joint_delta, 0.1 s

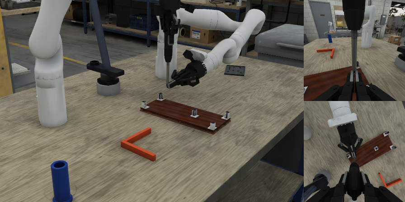R joints 42 20 -24 90 9 71 -6, 283 41 273, 0 0 -100, 87 -49 0, 28. L joints -49 96 -65 128 25 21 92, 289 63 89, -25 -93 -27, -97 26 0, 2. Camera 1074 -1027 571, -58 72 -38, 77 63 1

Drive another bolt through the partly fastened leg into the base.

R500500500500501500499472 L497506500498501503504514
